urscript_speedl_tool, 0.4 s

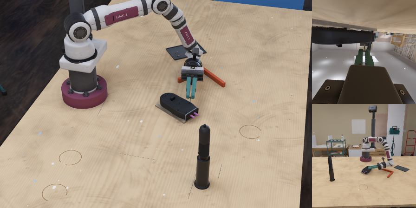R 113 1094 1496, -11 11 -99, 99 0 -11, 6. Camera 1160, -1 60 80, 100 1 0

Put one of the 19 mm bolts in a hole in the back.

speedl(in_tool([0.008, 0.000, -0.001, 0.00, 0.00, 0.00]), a=5)
rq_move(254)
